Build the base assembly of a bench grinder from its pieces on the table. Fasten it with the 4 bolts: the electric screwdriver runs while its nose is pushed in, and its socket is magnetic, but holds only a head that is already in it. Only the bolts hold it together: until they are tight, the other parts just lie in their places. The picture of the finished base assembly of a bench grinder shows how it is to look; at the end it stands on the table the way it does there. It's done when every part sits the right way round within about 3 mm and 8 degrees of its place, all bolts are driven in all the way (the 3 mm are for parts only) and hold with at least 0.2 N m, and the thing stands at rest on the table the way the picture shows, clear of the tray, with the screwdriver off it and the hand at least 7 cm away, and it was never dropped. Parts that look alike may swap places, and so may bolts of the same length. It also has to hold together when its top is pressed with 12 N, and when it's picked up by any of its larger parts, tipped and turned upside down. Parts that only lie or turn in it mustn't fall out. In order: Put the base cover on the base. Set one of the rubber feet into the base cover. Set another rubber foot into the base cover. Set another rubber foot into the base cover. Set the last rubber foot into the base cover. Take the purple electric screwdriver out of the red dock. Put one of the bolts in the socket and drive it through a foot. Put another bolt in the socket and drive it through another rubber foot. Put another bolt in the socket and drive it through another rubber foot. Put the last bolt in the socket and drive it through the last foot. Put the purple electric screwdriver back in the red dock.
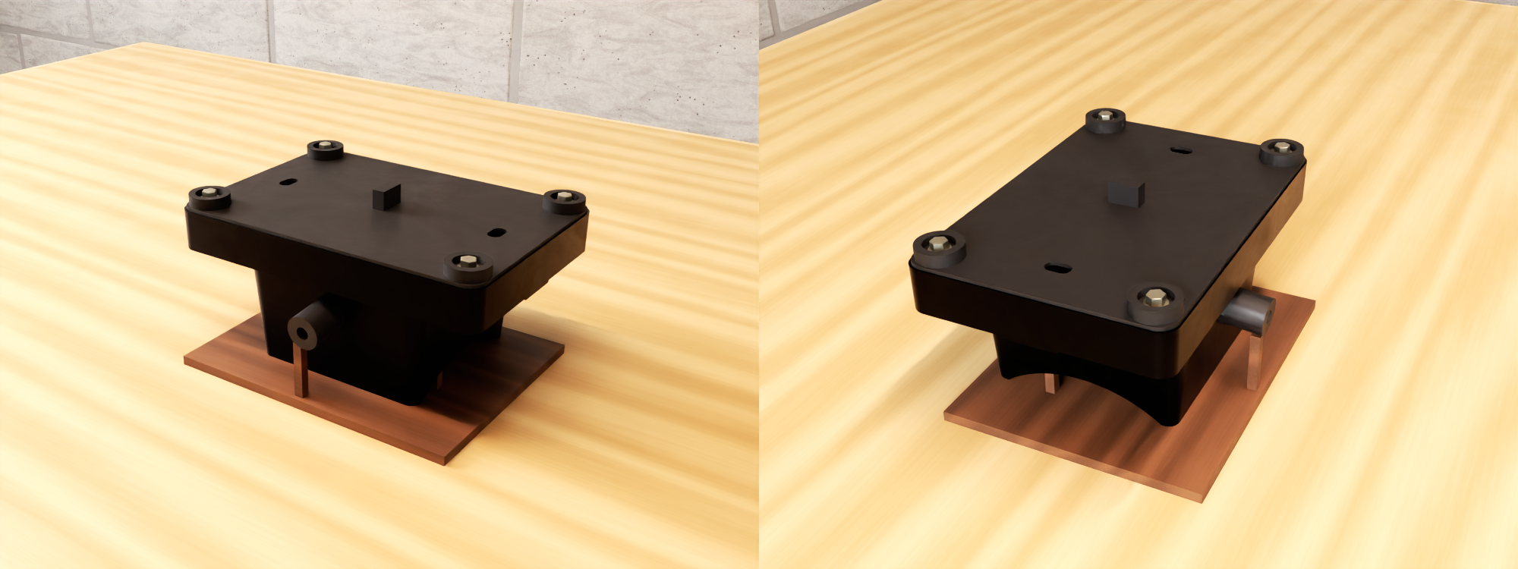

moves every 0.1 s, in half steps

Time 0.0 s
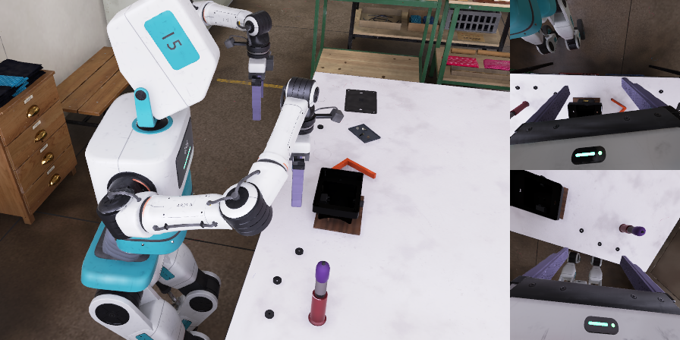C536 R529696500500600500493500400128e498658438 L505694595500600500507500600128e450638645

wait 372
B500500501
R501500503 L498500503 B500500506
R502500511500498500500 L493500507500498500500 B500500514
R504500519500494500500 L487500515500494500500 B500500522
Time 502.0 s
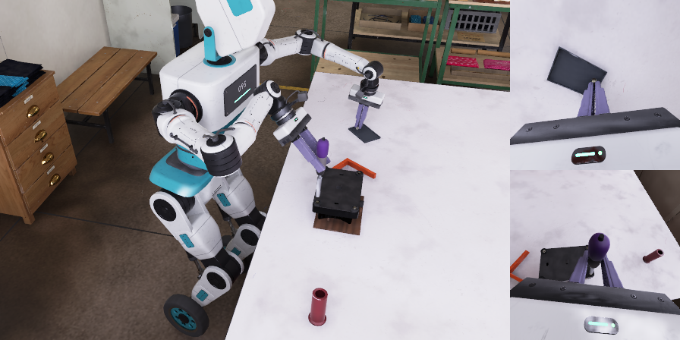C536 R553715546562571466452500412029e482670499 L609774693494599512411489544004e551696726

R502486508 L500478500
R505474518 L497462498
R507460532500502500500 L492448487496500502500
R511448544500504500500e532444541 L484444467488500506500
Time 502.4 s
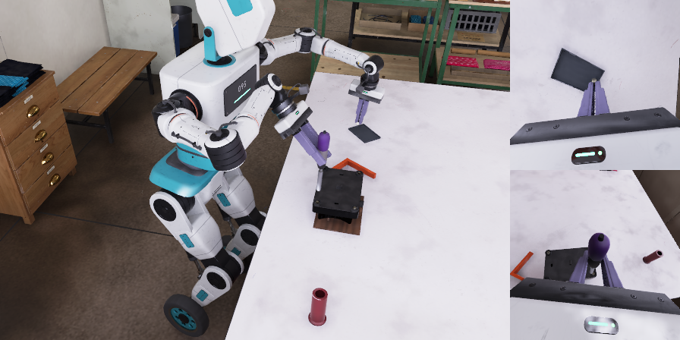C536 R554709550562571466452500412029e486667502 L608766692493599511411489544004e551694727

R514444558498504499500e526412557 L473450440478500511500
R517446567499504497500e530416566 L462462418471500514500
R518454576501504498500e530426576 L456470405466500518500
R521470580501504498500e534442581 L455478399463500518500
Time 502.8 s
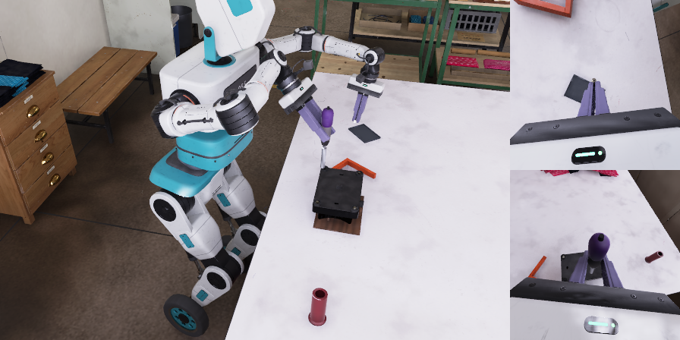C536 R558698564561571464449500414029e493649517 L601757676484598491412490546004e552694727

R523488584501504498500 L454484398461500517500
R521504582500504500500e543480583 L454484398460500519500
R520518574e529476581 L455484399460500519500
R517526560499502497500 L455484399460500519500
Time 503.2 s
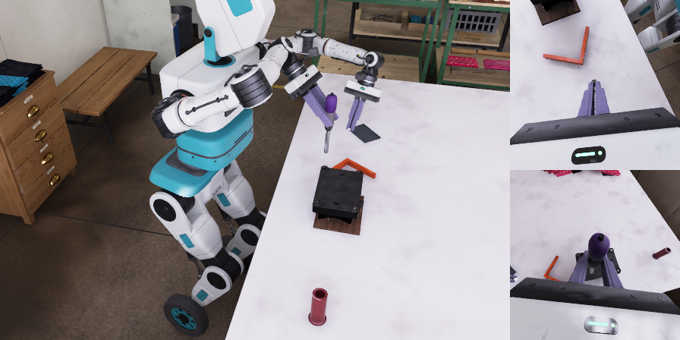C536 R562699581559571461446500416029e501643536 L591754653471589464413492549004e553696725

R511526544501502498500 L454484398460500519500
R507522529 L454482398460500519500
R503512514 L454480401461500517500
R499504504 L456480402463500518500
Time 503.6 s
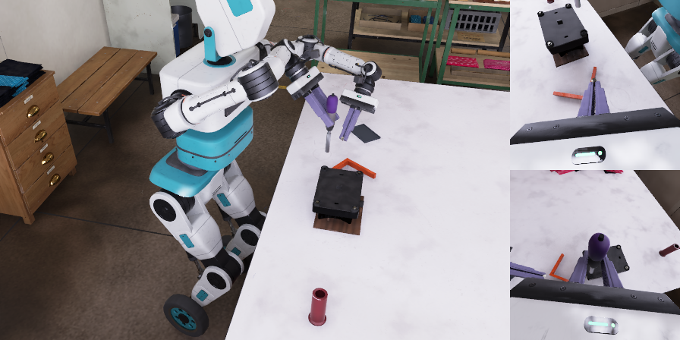C536 R564704588559570461445500417029e505644543 L581750631460570441415495552004e554702723

L455480403463500518500
L456478405464500517500
L455476406464498517500
L456476409467498516500
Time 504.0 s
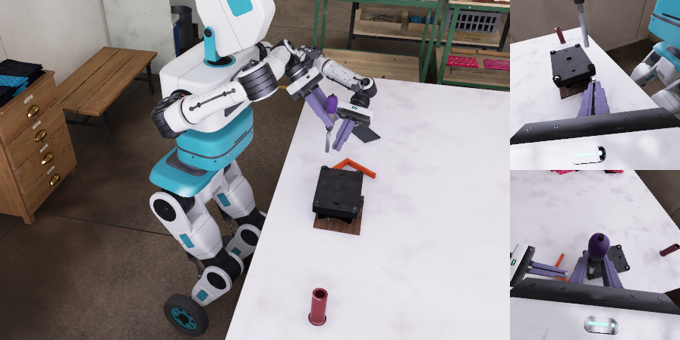C536 R564704588559571461445500416029e505644543 L571745610452546425415497553004e555711718

L458476416472500512500
L463476426479500510500
L469480442487500505500
L477486460493500503500
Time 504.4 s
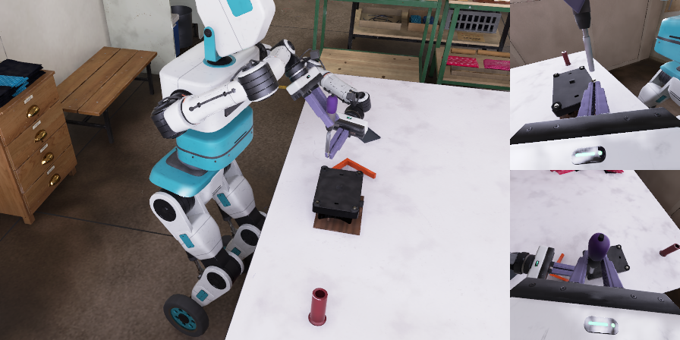C536 R564704588559570461445500417029e505644543 L563740594449529419415500553004e556719711

L487492477
L494496491
hold
L500500500
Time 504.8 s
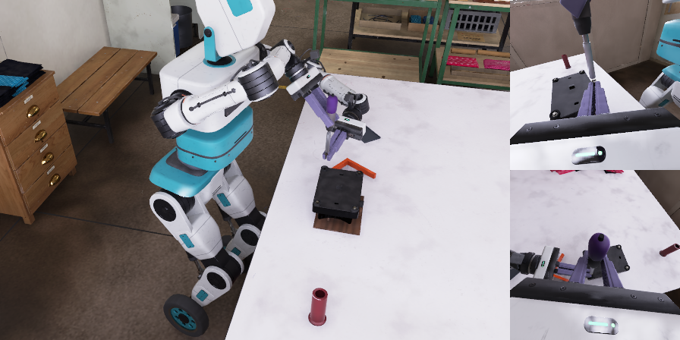C536 R564704588559570461445500416029e505644543 L561739590449528419415500553004e556720709

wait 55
R498500499
R498502499
R498504499
R499506502
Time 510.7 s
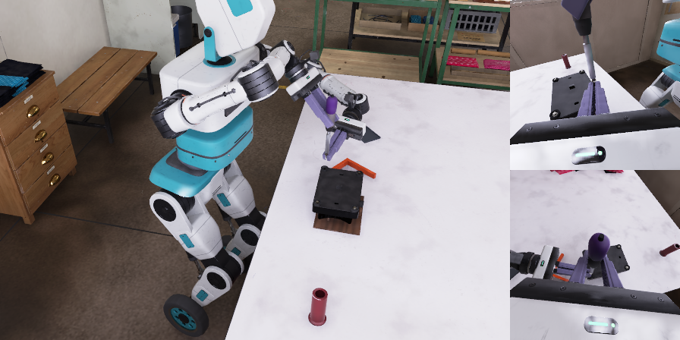C536 R564704588559570461445500417029e505644542 L561739590449528419415500553004e556720709

R499506502
R500504500500494500500
R502504501500480500500
R501502503500468500500
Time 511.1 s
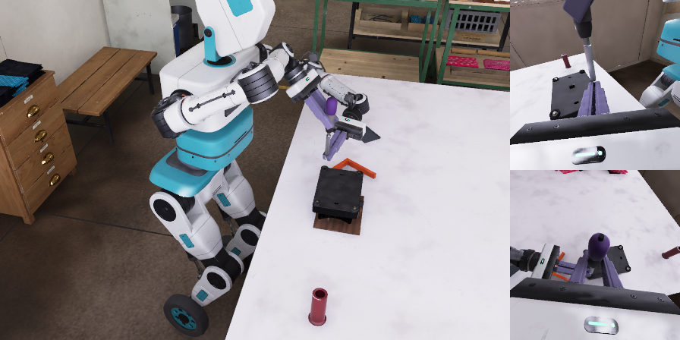C536 R564706588562570465451500413029e504645540 L561739591449529419415500553004e556720709

R499502504500466500500
R499502504500466500500
R502502504500464500500 L500496500497500501500
R501502503499464502500
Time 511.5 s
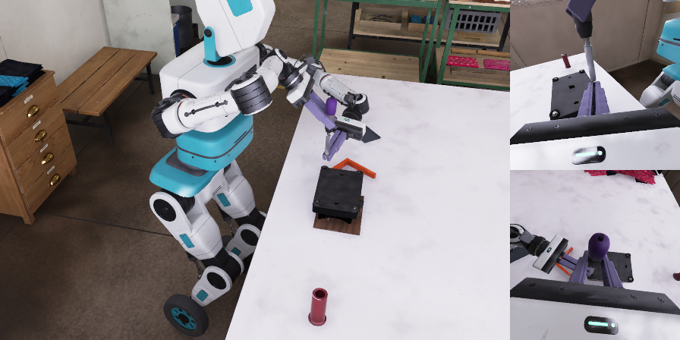C536 R564705589570570483476501403029e500647528 L561739590449529419415500553004e556720709

R501502503499466502500
R499502504500466500500
R499502504500464500500
R499502504500464500500
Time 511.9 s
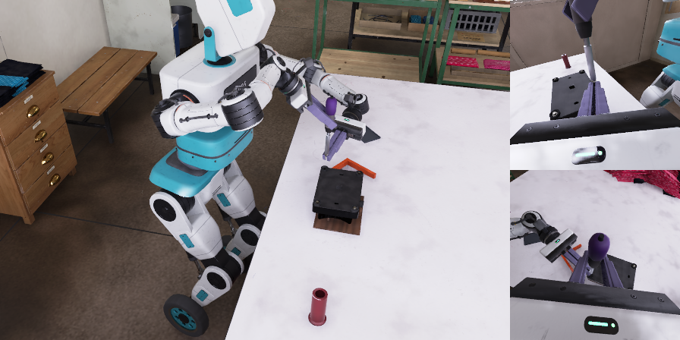C536 R564705590571570502503500400029e494651517 L561739590449529419415500553004e556720709

R501502503500466500500
R499502504500466500500
R499502504500466500500
R499498504500464500500
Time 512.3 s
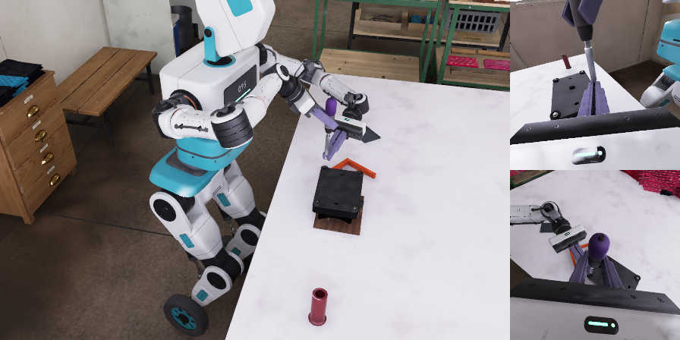C536 R564706591568570521529500404029e489657508 L561739590449528419415500553004e556720709

R499498504500464500500
R499498502498472499500
hold
hold
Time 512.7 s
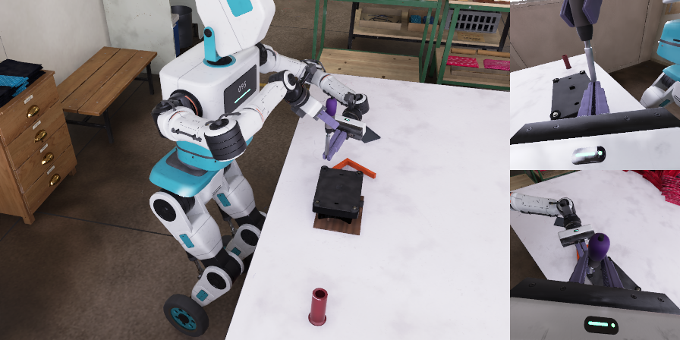C536 R564706592563570534547500412029e485662503 L561739590449528419415500553004e556720709

R500498500500500500500
hold
hold
Re506518499
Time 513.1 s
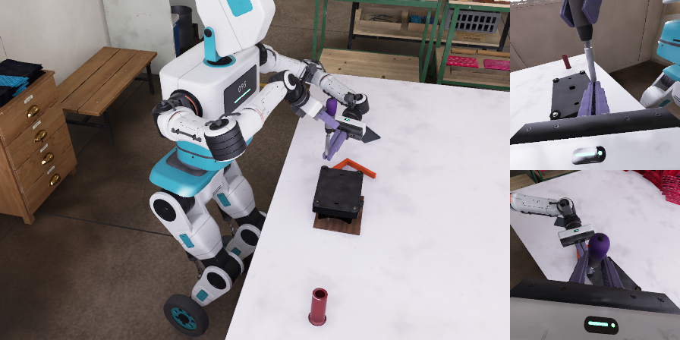C536 R564706592563570534547500412029e485662503 L561739590449528419415500553004e556720709

hold
hold
hold
hold
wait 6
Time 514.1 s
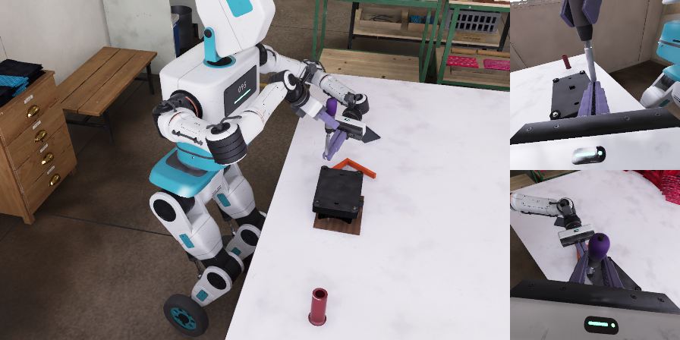C536 R564706592563570534547500412029e486664503 L561739590449528419415500553004e556720709

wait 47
L500502500500500500540
L500502500500500500540
L500502500500500500540
L500500500500500500540
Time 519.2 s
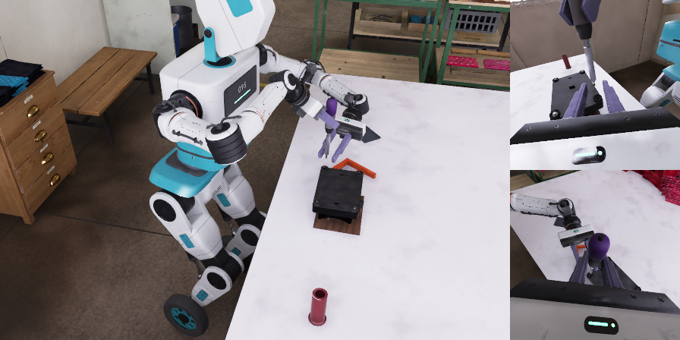C536 R564706592563570534547500412029e486664503 L561739590449528419415500553046e556720709

L500498500500500500532
hold
hold
L504500508
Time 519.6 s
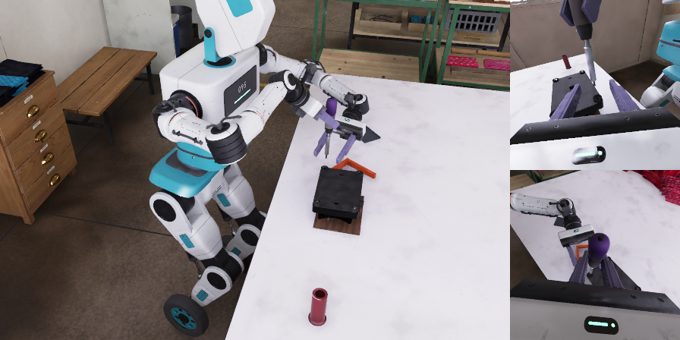C536 R564706592563570534547500412029e486664503 L561739591449528419415500553070e556720709

R500502500 L510500517
R499510502 L518500527
R499520502 L521500534
R500526500 L517500531
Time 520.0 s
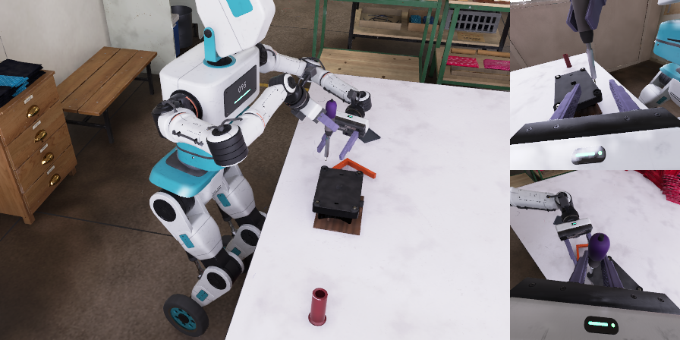C536 R564709592563570534547500412029e486665503 L565739597449528419415500553070e555719712

R500528500 L513500523
R500526500 L508500513
R499524502
R499516502
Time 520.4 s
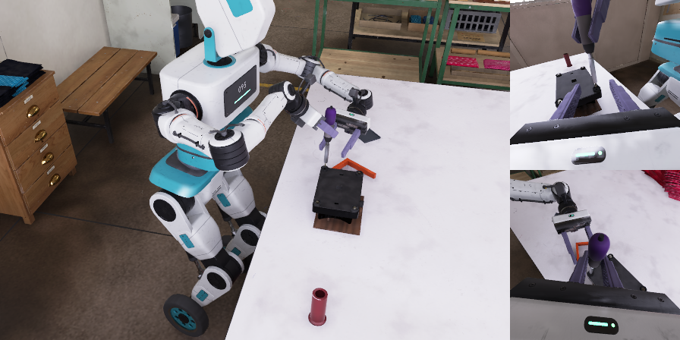C536 R564715592563570534547500412029e487669502 L566739599449528419415500553070e555718713

R500508500
hold
R500500500
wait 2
Re509548497 Le490522493
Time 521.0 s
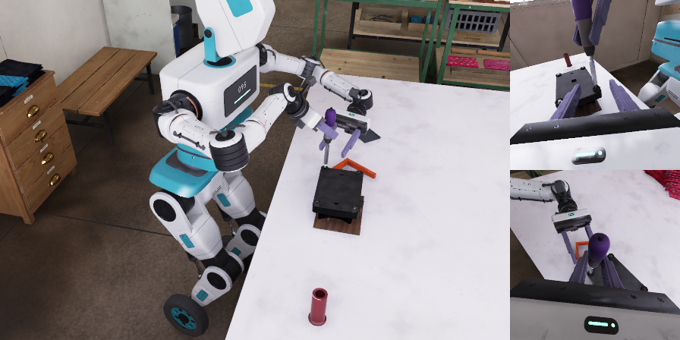C536 R564716592563570534547500412029e487669502 L566739599449528419415500553070e555718713

hold
hold
hold
hold
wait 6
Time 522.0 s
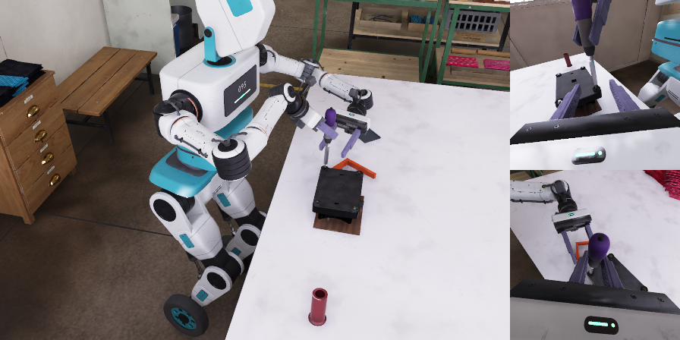C536 R564716592563570534547500412029e488675502 L566739599449528419415500553070e554721712

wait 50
R497502501
R497504501
R498504499
R500502500
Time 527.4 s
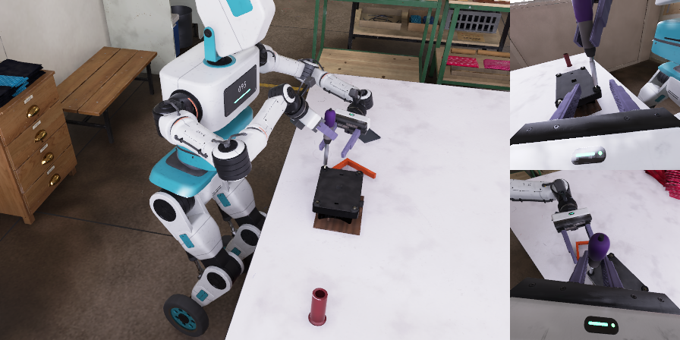C536 R564717592563570534547500412029e488676502 L566739599449528419415500553070e554721712

R500504500
R500504500
R500504500
R500506500
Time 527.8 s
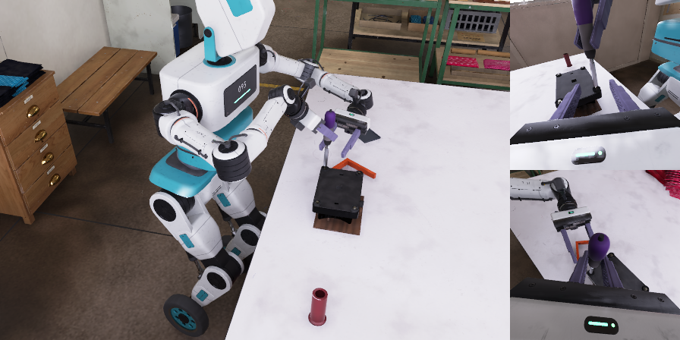C536 R564718592563570534547500412029e488677502 L566739599449528419415500553070e554721712

R500506500
R500504500
R498504499
hold
